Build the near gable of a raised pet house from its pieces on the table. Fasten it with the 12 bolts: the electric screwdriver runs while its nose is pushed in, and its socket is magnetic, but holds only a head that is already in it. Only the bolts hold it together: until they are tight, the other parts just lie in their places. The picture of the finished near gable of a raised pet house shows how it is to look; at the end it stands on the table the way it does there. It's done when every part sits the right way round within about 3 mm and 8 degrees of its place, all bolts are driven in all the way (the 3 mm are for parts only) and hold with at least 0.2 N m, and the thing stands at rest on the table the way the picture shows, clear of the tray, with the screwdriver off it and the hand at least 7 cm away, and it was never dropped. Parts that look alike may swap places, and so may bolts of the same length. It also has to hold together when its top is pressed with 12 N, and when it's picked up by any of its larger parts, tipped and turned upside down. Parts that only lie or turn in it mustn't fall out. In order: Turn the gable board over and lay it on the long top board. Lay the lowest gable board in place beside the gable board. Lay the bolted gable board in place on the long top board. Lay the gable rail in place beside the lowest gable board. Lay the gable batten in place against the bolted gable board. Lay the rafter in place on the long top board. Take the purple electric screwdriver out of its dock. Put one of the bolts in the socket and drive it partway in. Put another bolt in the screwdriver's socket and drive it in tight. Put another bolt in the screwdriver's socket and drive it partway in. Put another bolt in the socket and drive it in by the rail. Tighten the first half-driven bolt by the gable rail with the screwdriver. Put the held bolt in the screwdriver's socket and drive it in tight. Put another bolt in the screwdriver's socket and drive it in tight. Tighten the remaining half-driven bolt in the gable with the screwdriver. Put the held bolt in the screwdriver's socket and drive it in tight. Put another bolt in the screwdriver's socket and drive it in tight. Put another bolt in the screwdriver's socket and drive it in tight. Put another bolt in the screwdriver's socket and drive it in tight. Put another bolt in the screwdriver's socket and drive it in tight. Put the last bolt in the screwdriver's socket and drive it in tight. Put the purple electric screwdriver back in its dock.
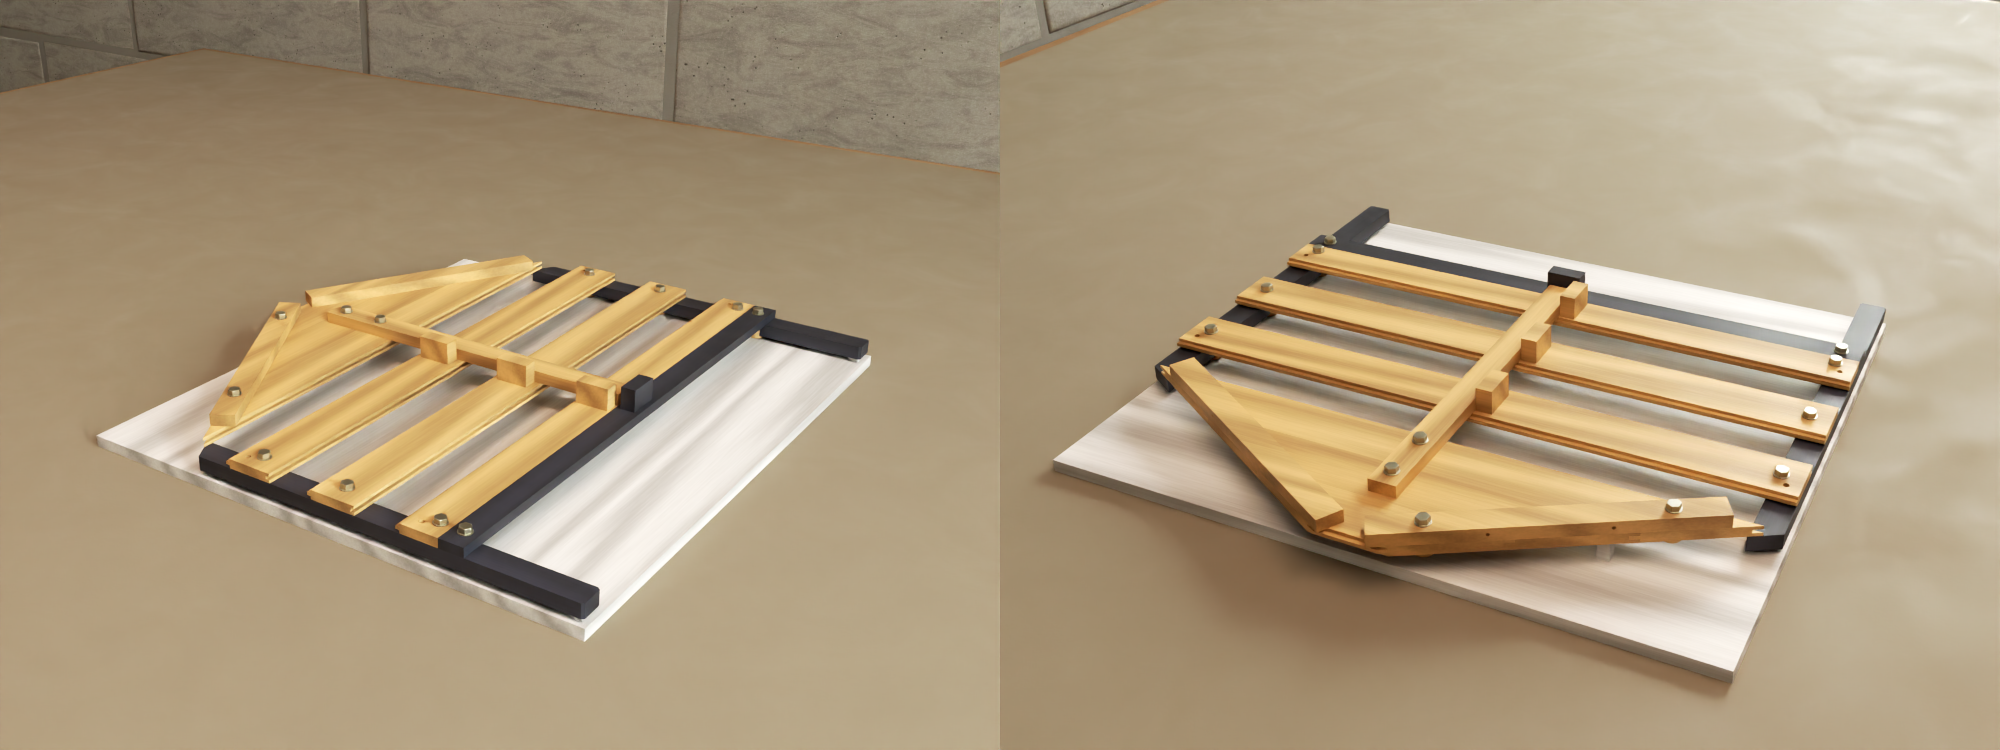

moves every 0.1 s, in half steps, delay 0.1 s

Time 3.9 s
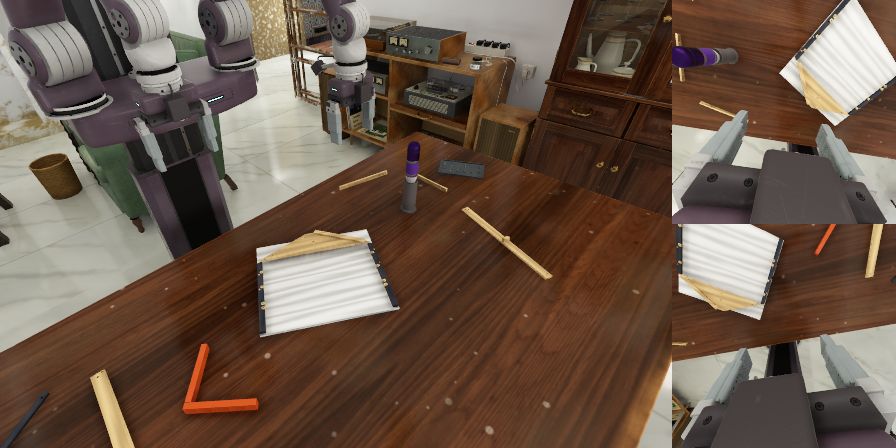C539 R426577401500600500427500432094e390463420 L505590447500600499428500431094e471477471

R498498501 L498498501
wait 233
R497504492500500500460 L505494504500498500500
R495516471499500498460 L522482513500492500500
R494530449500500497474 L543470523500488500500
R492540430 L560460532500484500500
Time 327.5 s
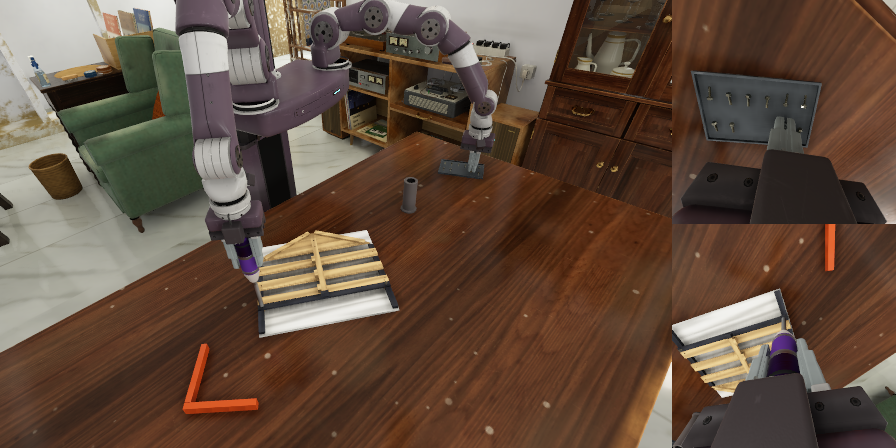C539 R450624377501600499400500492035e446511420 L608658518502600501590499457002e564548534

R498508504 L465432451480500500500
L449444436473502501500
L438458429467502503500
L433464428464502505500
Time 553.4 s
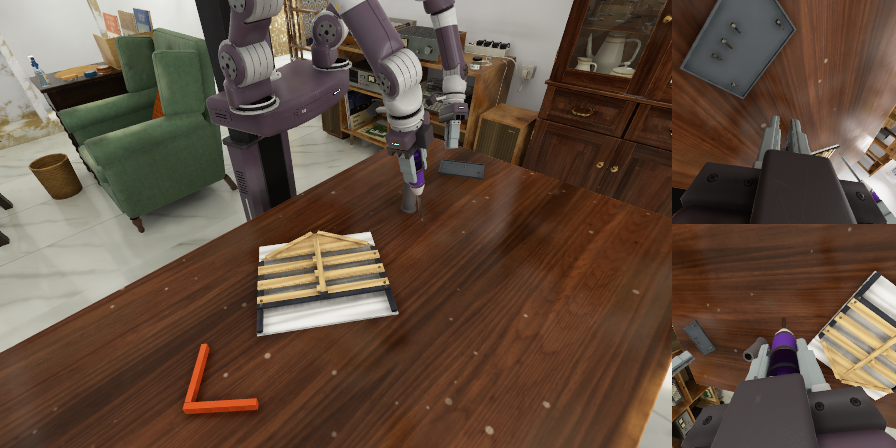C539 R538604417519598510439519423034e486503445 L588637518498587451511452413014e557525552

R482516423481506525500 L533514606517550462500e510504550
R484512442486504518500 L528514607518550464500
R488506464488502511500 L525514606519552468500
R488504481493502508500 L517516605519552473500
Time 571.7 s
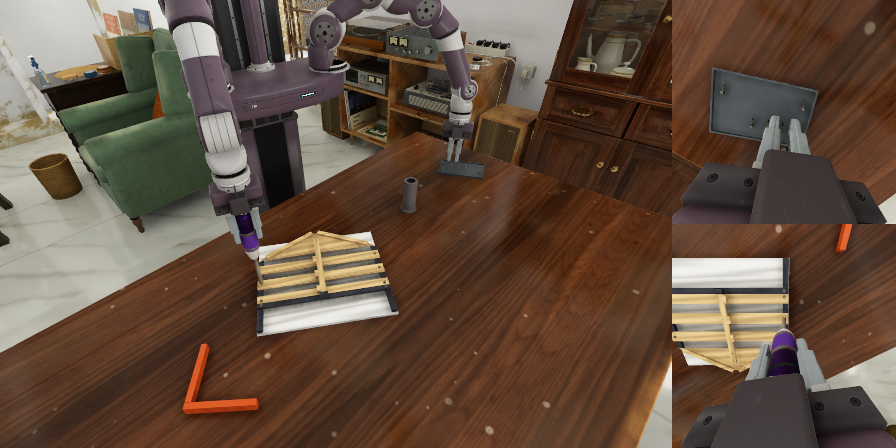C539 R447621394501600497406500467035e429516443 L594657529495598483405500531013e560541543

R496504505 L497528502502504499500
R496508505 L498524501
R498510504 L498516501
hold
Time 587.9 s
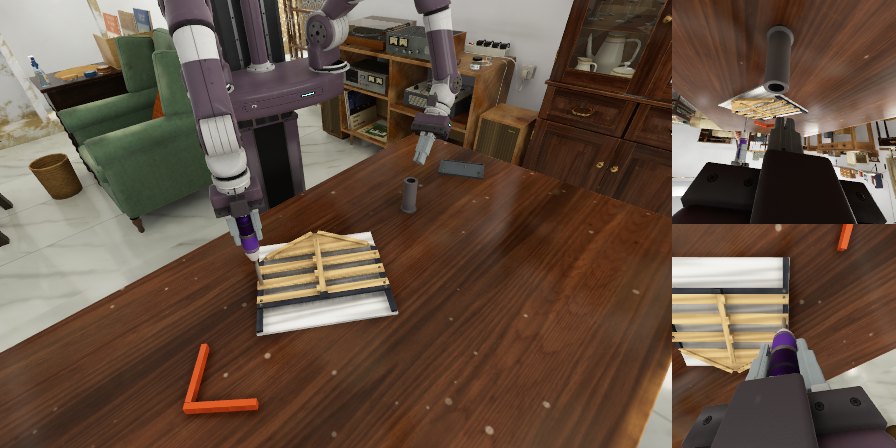C539 R447622394502600497406501467035e428516442 L549624468462570440579492439002e547520517

R470498497505500481500 L426508458500524500500
R464498495505500476500 L415510454500528500500
R458500494505500476500 L408510455498530501500
R457504493505500476500 L413510461498528501500
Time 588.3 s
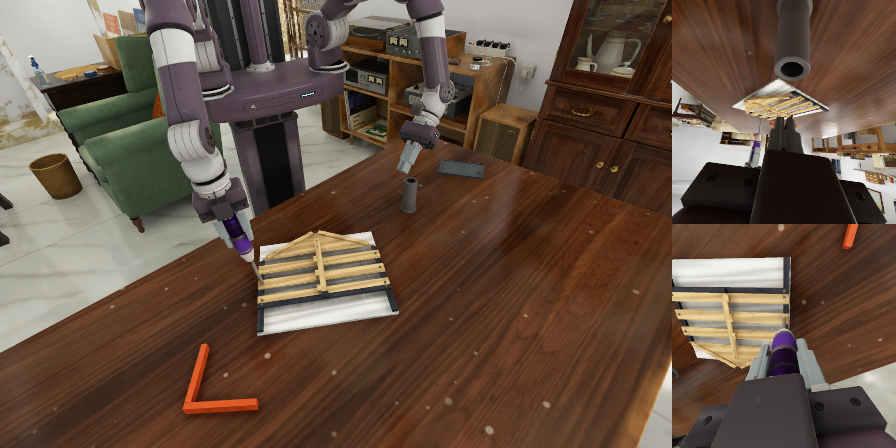C539 R441623392520598501408519467034e418517440 L533626459451571449566492426002e540522506

R455504494506502475500 L433506475498520501500
R456504495505502476500 L455502487498512501500
R465502497502500483500 L474500495500506500500
R476496498500500490500 L486500498500504500500
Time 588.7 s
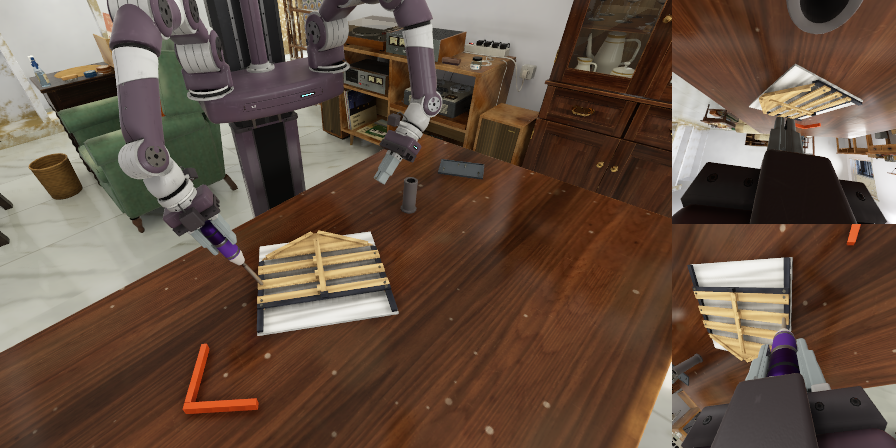C539 R433625391540591504414540469034e407522437 L520628454445571456556492418002e535523500

R487488500
R494476499 L498500501
R500454500
R513438508500498497500
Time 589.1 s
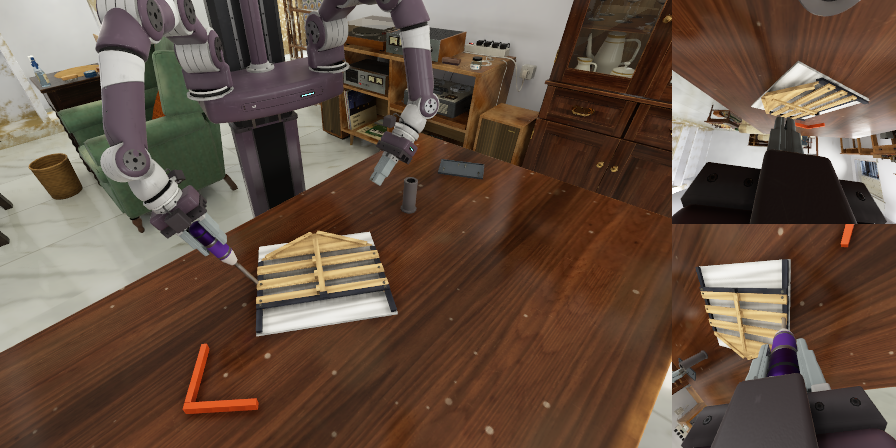C539 R430622390542590504415542469035e405519438 L519628453444571456555492417002e534524499

R540432520499496496500
R564440532500494493500
R583456540501492492500
R589470545501492492500
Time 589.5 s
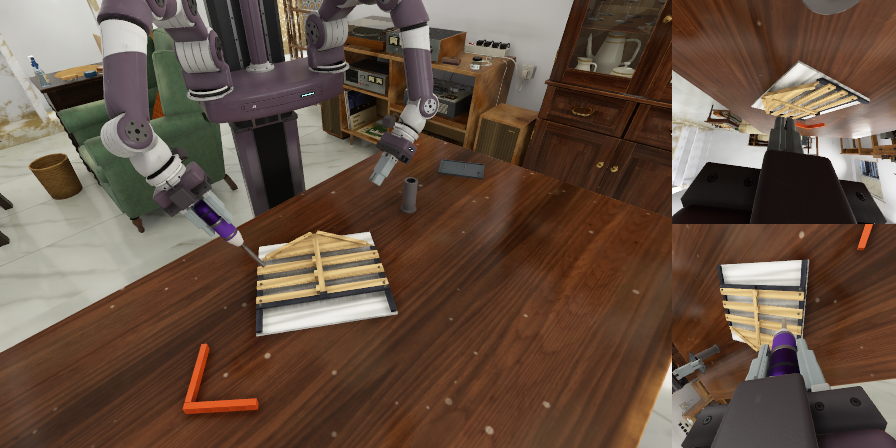C539 R440609394545589505417544466035e411510443 L519628453444571456555492417002e534524499

R590472549502492489500
R588472556502490489500
R584472561503490490500
R582474565504490489500
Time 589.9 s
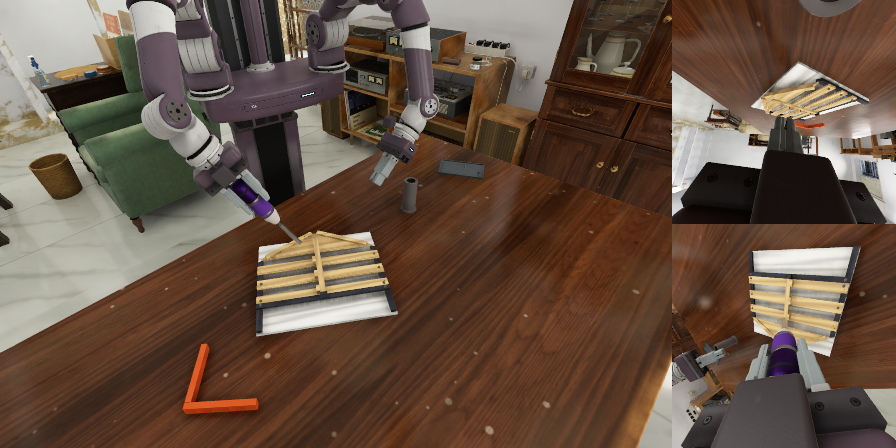C539 R459604404550586509422550461035e420505449 L519628453444571456555492417002e534524499

R580474569506490488500
R577474575506488488500
R573472580506488488500
R567472582509488488500
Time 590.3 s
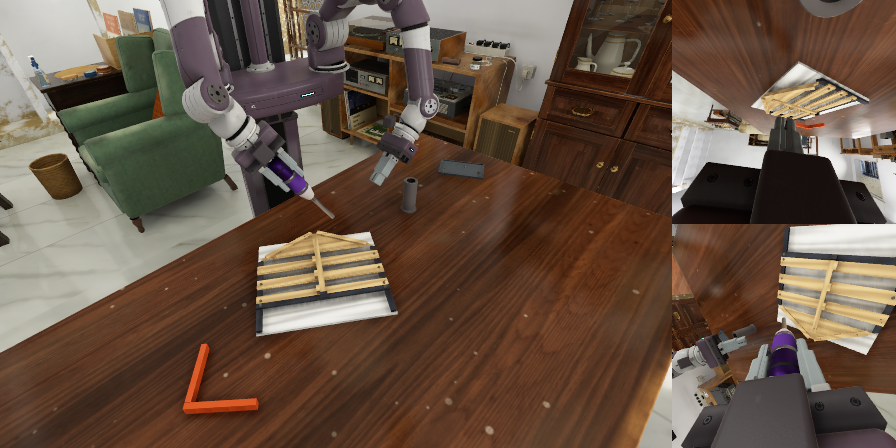C539 R476599419556581516429557457035e427502456 L519628453444571456555492417002e534524499

R561472584510488490500
R551474577508488491500
R536478561507490492500
R521486541505494494500
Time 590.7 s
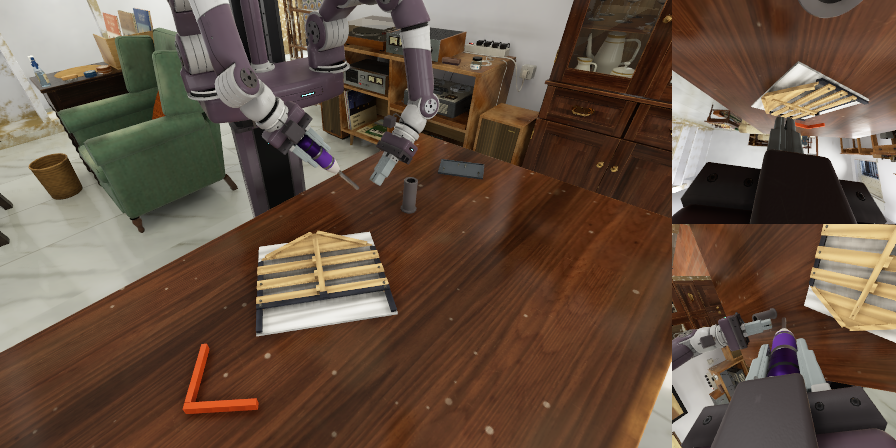C539 R489594435559577525437563455035e431499462 L519628453444570456555492417002e534524499

R511490524
R504494512502498499500
R502496506502498499500
R500496503
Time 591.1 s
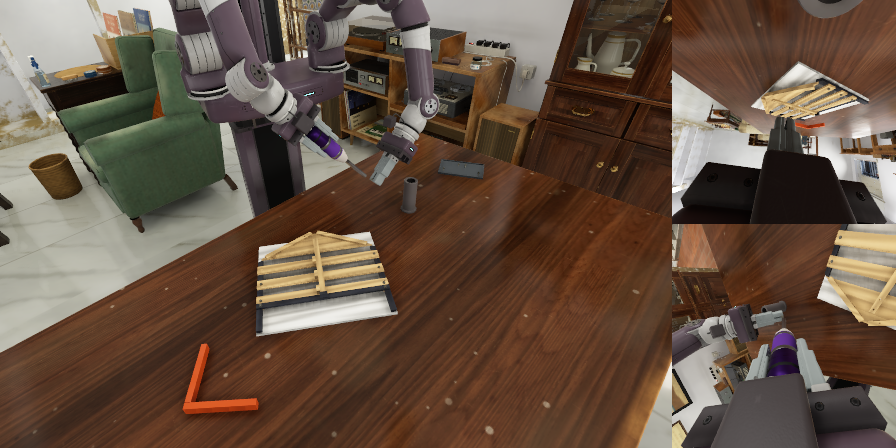C539 R492593439560575527439565455035e432498463 L519628453444570456555492417002e534524499

hold
hold
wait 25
R500498503
R506506505
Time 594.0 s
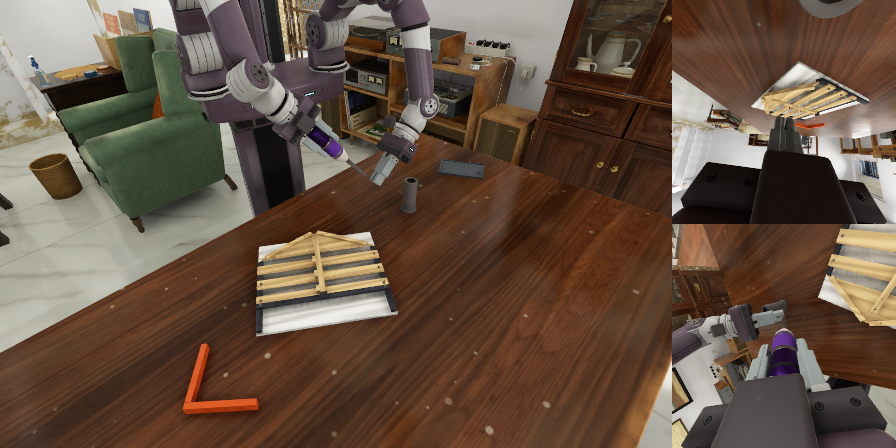C539 R492593440560575528439565455035e432498463 L519628453444570456555492417002e534524499

R514514509
R514516509
R509512506
R505504504 L498496501
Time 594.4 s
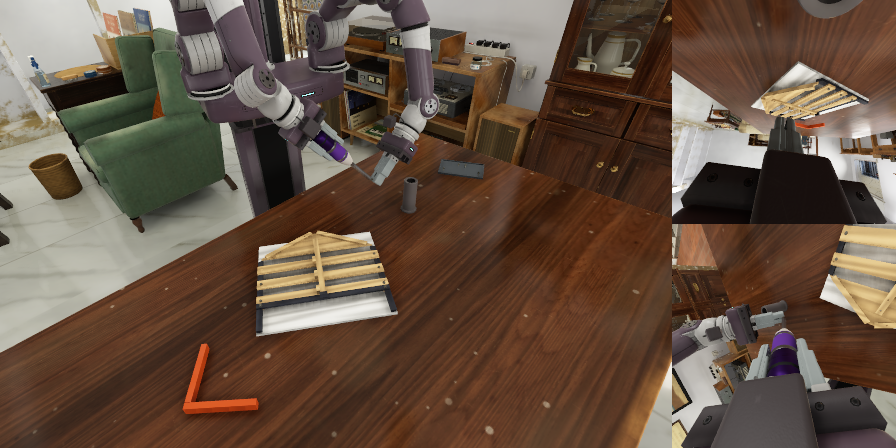C539 R495597441560575528439565455035e435501462 L519628453444570456555492417002e534524499

R502500503
R501502504
R499504506
R500502507
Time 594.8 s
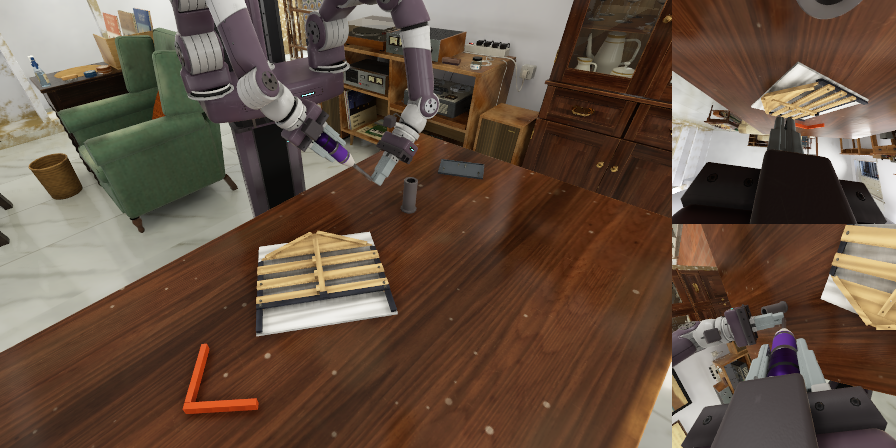C539 R496598441560575528439566455035e435501462 L519628454445571456555492417002e534524499

hold
R502498506
R504496505
R505496506
